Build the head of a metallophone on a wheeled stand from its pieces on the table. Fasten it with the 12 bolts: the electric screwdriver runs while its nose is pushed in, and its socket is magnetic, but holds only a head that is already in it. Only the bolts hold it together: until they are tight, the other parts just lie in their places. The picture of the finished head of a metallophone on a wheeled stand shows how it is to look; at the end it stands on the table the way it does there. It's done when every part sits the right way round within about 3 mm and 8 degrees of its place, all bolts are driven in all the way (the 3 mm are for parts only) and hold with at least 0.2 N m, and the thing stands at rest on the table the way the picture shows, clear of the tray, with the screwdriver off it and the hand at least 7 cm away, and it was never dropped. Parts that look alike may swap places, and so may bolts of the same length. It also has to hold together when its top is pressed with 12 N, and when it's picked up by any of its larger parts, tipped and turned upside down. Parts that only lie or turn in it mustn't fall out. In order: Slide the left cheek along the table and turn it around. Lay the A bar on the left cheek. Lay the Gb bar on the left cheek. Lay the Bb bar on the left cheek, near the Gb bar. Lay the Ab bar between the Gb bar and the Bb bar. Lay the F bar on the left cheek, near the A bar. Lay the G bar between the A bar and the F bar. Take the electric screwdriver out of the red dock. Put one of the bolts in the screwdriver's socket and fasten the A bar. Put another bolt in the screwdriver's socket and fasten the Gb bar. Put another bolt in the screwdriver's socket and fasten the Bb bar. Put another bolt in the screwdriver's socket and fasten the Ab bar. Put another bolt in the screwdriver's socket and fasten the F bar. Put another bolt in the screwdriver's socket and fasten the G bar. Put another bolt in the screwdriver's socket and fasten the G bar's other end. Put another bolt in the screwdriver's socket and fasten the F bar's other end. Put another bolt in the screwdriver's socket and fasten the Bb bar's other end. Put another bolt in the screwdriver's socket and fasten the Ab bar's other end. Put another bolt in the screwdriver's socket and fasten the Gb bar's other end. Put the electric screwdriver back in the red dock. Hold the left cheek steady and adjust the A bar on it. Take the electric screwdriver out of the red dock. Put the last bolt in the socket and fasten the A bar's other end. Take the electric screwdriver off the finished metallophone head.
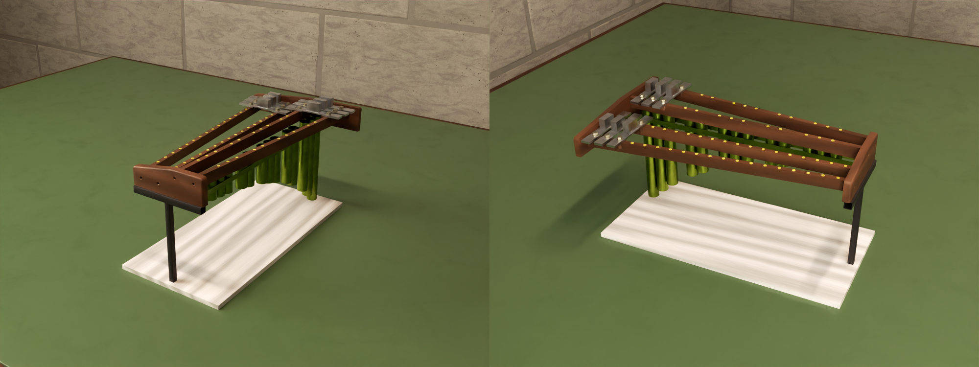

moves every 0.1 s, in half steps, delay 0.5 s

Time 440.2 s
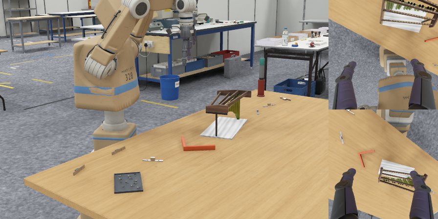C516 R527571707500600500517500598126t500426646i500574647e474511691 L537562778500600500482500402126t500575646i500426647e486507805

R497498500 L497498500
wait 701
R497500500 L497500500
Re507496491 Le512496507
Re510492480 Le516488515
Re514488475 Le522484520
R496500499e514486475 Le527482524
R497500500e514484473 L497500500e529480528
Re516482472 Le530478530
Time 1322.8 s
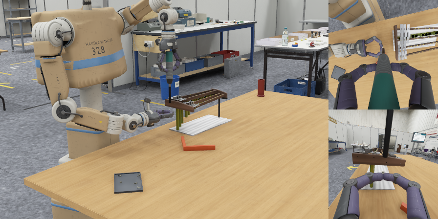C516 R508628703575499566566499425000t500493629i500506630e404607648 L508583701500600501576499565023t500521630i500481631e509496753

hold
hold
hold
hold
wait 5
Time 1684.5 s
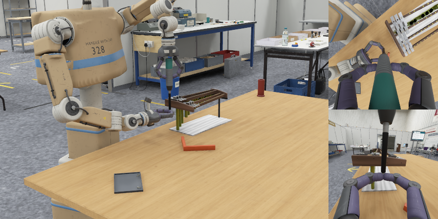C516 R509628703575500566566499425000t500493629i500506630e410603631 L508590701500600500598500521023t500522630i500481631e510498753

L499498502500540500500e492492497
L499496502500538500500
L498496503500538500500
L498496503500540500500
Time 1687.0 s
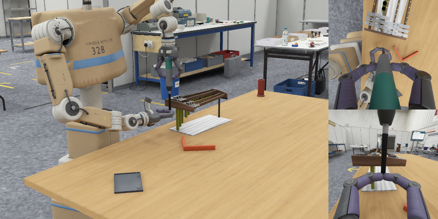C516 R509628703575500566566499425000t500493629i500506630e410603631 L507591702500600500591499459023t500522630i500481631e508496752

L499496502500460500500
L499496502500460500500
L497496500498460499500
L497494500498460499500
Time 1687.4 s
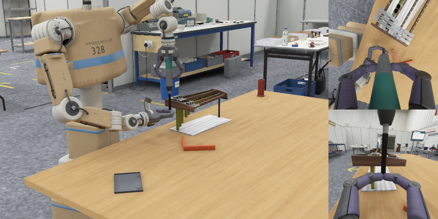C516 R509628703575500566566499425000t500493629i500506630e411603631 L507591702500600500599500487023t500522630i500481631e509497752

L497496500500462500500
L499496502500460500500e501504498
L499496502500460500500
L499496502499460502500
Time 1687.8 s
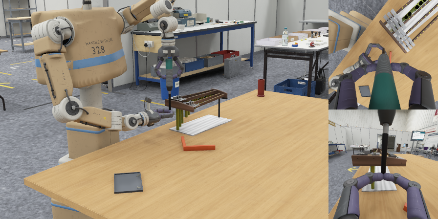C516 R509628703575500566566499425000t500493629i500506630e411603631 L508591702501600500598499520023t500522630i500481631e510498753

L499496502499460502500
L499496502500464500500
L497496500500478500500
hold
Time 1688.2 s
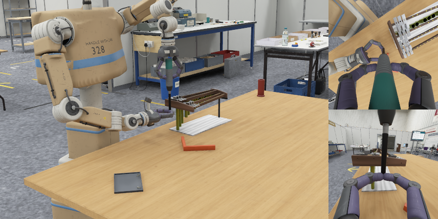C516 R509628703575500566566499425000t500493629i500506630e411603631 L508591702501600500589499545023t500522630i500481631e511499753

hold
hold
hold
hold
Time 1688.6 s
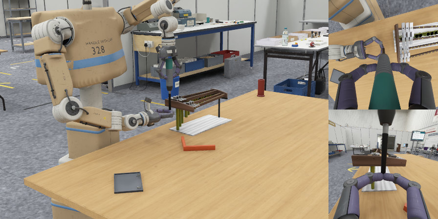C516 R509628703575500566566499425000t500493629i500506630e410603631 L508591702500600500576500565023t500522630i500482631e512501753

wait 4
Ri500493495 L497498500
Rt500501499i500497498
Rt500499500i500501500
Rt500497500i500503500
Rt500495500i500506500
Rt500495500
hold
hold
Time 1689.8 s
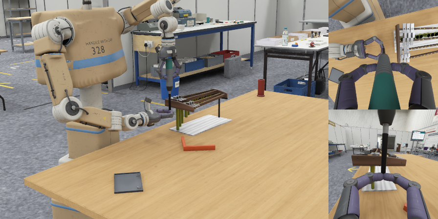C516 R508628703575500566566499425000t500493629i500506630e410603631 L508591702500600500576500565023t500522630i500482631e512501753

Ri500501500
Rt500499501
hold
L499492502
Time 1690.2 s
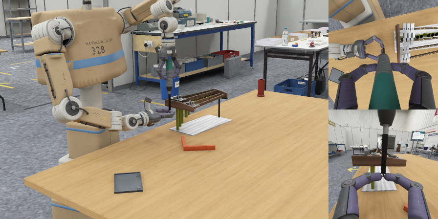C516 R509628703575499566566499425008t500487629i500512630e411603631 L508591702500600500576500565023t500522630i500482631e512501753

L499488502
L498486503
L498484503
L499478502
L497472500
L497470500
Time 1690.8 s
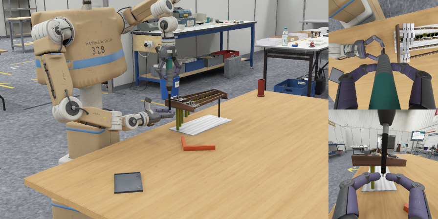C516 R509628703575499566566499425009t500486630i500512630e411603631 L508590702500600500576500565023t500522630i500482631e512500753

L497468500
L496478502
hold
hold
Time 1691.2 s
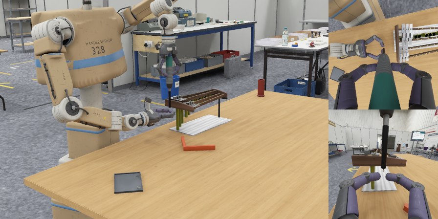C516 R509628703575499566566499425009t500486630i500512630e411603631 L508587702500600500576500565023t500522630i500482631e511498754

hold
hold
hold
hold
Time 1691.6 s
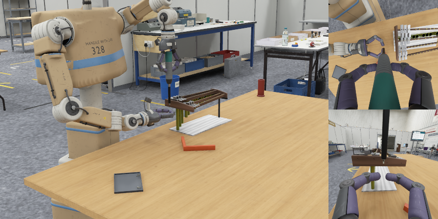C516 R509628703575500566566499425009t500486630i500512630e411603631 L508583702500600500576500565023t500522630i500482631e510496755

hold
hold
hold
hold
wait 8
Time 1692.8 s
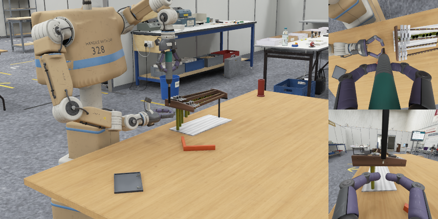C516 R509628703575500566566499425009t500486630i500512630e411603631 L508583702500600500576500565023t500522630i500482631e510496755

hold
hold
hold
hold
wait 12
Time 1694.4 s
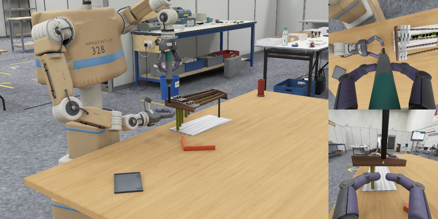C516 R509628703575500566566499425009t500486630i500512630e411603631 L508583702500600500576500565023t500522630i500482631e510496755

hold
hold
hold
hold
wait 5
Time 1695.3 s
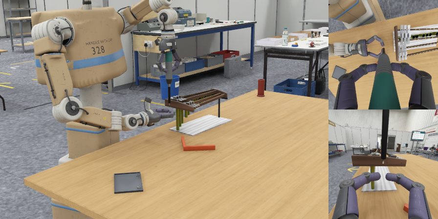C516 R509628703575500566566499425009t500486630i500512630e411603631 L508583702500600500576500565023t500522630i500482631e510496755

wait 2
L500484503500498500500e492488501
L501460508498494499500
R499484502496504502500 L503450525498490499500
R499454504488514509500 L509460557498488499500
R505424506482524519500 L513474584500486500500
R519404512479530527500 L512486595499484502500
R542414517480532530500 L512494593500484500500e501490590
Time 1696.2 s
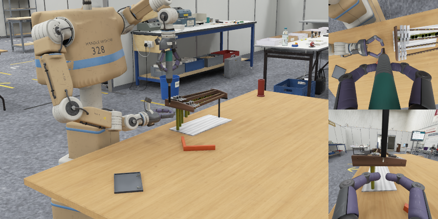C516 R509628703576500565565499424009t500486630i500512630e410603631 L508578703500600499574500567023t500522630i500482631e509494756

R569450528481530534500e578492578 L511500587500486500500e492488582
R572486531487526533500 L506506571500488500500
R548516520492518527500 L503518542500490500500
R522526507495512519500 L500526520
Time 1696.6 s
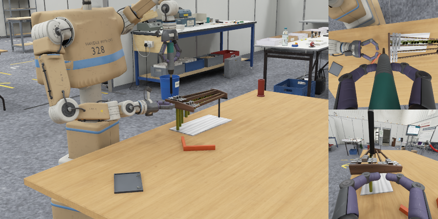C516 R512612704584519550552497414010t500486630i500512630e408604632 L511574720500600498567501575023t500522630i500482631e511492772

R503516500 L496522505
L496514499
hold
hold
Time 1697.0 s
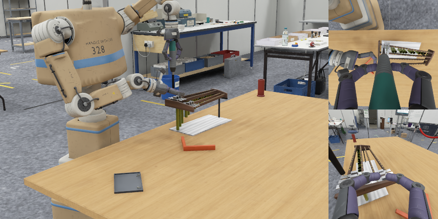C516 R524611709585538536539499408010t500486630i500512630e421602647 L513577732501600497561502579023t500522630i500482631e510492787

hold
R498498499
hold
hold
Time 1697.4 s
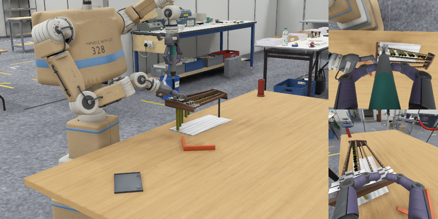C516 R525613709585542533537500407010t500486630i500512630e422602649 L513581733501600497560502580023t500522630i500482631e512494787

hold
hold
hold
hold
hold
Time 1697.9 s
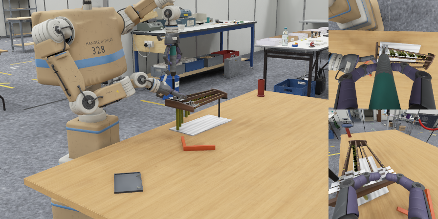C516 R525613709585542533537500407010t500486630i500512630e422602649 L513581733501600497560502580023t500522630i500482631e512494787

hold
hold
hold
hold
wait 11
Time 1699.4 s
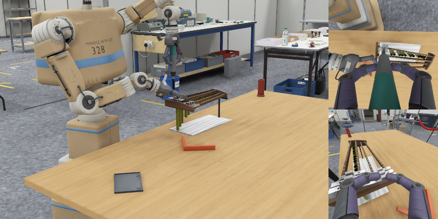C516 R525613709585542533537500407010t500486630i500512630e422602649 L513581733501600497560502580023t500522630i500482631e512494787

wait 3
L498500499
L498506499
L498508499
L497506500
Lt500487493
L496502499
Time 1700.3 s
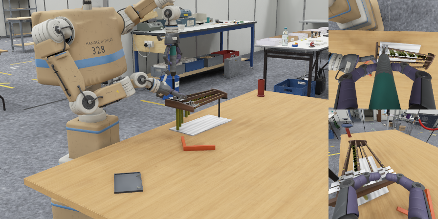C516 R525613709585542533537500407010t500486630i500512630e422602649 L513581733501600497560502580023t500522630i500482631e512494787

hold
hold
hold
hold
hold
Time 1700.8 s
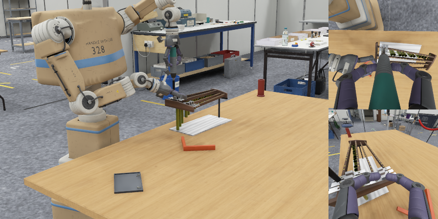C516 R525613709585542533537500407010t500486630i500512630e422602649 L513583733501600497560502580023t500522630i500482631e513495786

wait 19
L497500500
L496498502
L496494502
L494494501
hold
L496498499
L497502498
hold
hold
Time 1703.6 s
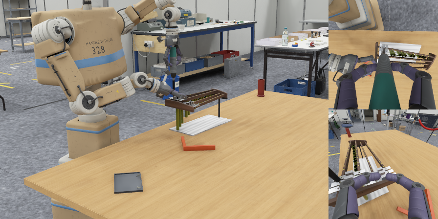C516 R525613709585542533537500407010t500486630i500512630e423602649 L513582733501600497560502580023t500522630i500482631e513495786

L497496500
hold
hold
hold
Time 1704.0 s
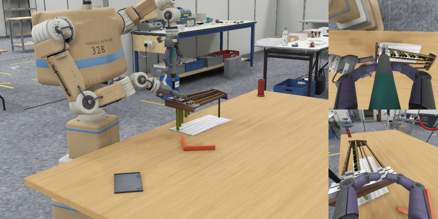C516 R525613709585542533537500407010t500486630i500512630e422602649 L513583733501600498560502580023t500522630i500482631e513495786

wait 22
L496498499
L496502499
hold
hold
L498500499
hold
hold
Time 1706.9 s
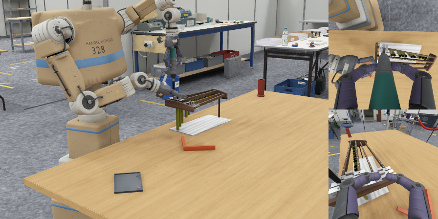C516 R525613709585542533537500407010t500486630i500512630e422602649 L513584733501600497560502580023t500522630i500482631e513496786

hold
hold
hold
hold
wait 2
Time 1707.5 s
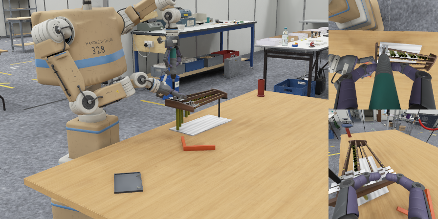C516 R525613709585542533537500407010t500486630i500512630e423602649 L513584733501600497560502580023t500522630i500482631e513496786

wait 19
L496502499
L496508499
L496512499
L497510500
L497510500
L497512500
L497512500
L497514500t500486493i500521488
hold
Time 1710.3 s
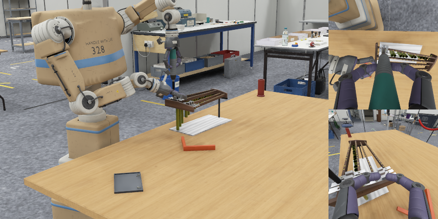C516 R525613709585542533537500407010t500486630i500512630e423601649 L513585733501600497560502580024t500522630i500482630e514496786

L499514502
L499516502
hold
hold
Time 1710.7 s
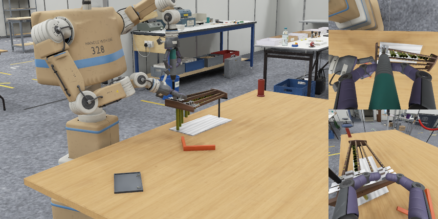C516 R525613709585542533537500407010t500486630i500512630e423601649 L513585733501600497560501580024t500522630i500482630e514497785

hold
hold
hold
hold
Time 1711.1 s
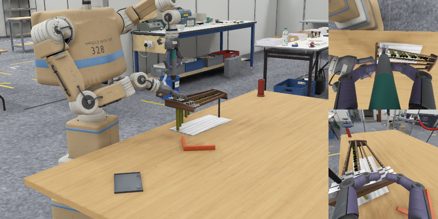C516 R525613709585542533537500407010t500486630i500512630e423601649 L513585733501600498560501580024t500522630i500482630e514497785

L496516502
hold
hold
hold
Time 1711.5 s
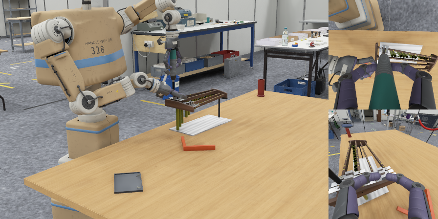C516 R525613709585542533537500407010t500486630i500512630e423601649 L513586733501600498560502580024t500522630i500482630e514497785

hold
hold
hold
hold
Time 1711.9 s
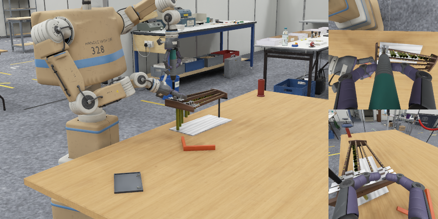C516 R525613709585542533537500407010t500486630i500512630e423601649 L513586733501600498560501580024t500522630i500482630e514497785

L499516502
hold
hold
hold
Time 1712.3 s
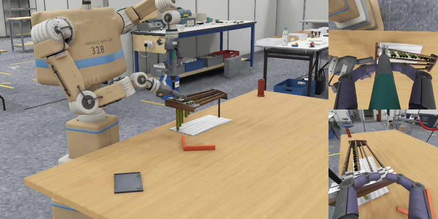C516 R525613709585542533537500407010t500486630i500512630e423601649 L513586733501600498560501580024t500522630i500482630e514497785

hold
hold
hold
L496516502
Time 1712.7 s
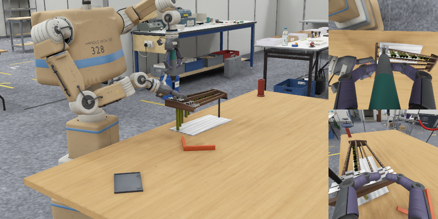C516 R525613709585542533537500407010t500486630i500512630e423601649 L513586733501600498560501580024t500522630i500482630e514497785

hold
hold
hold
hold
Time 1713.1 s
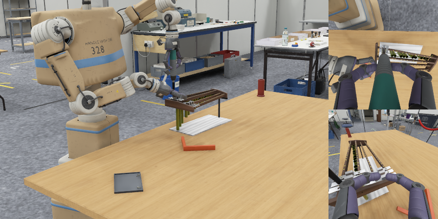C516 R525613709585542533537500407010t500486630i500512630e423601649 L513586733501600498560501580024t500522630i500482630e514497785

L498514503
hold
hold
hold
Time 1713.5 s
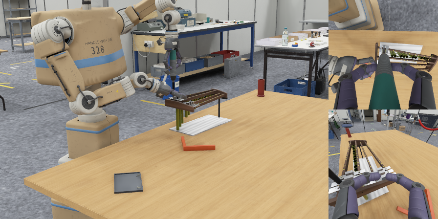C516 R525613709585542533537500407010t500486630i500512630e423601649 L513586733501600498560501580024t500522630i500482630e514497785

hold
hold
Le550612504
hold
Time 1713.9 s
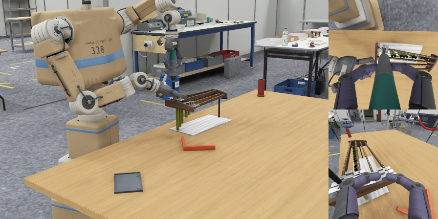C516 R525613709585542533537500407010t500486630i500512630e423601649 L513586733501600498560501580024t500522630i500482630e514497785

L501514506499498502500
hold
hold
hold
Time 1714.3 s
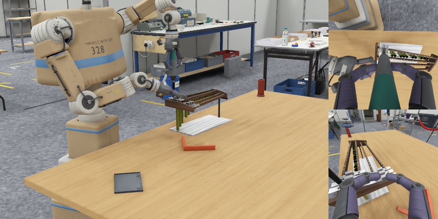C516 R525613709585542533537500407010t500486630i500512630e423602649 L513586732501600498561501579024t500523630i500482630e517503785

hold
hold
hold
hold
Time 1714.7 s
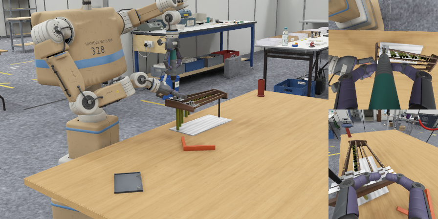C516 R525613709585542533537500407010t500486630i500512630e423602649 L513586733501600497560502580024t500522630i500482630e520510786

hold
hold
hold
hold
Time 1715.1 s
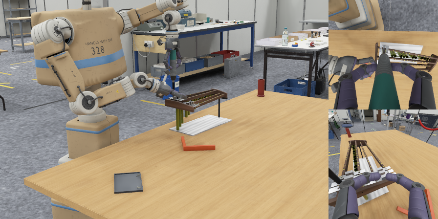C516 R525613709585542533537500407010t500486630i500512630e423602649 L513586733500600497560502580024t500522630i500482630e520510786

L498504503503500500500
L499496504504500501500e496486492
L505496509501500506500e493484515
L511500519491500511500e491494544
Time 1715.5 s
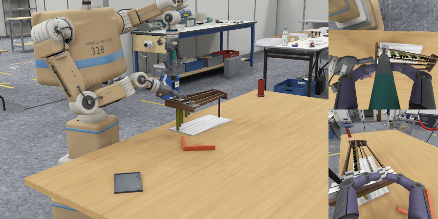C516 R525613709585542533537500407010t500486630i500512630e423602649 L513586733500600497560502580024t500522630i500482630e520510786

L518504526485500516500e489506567
L521504532482500519500e486512573
L524508531481500521500e486518567
L524510528481500521500t500487493e486518557
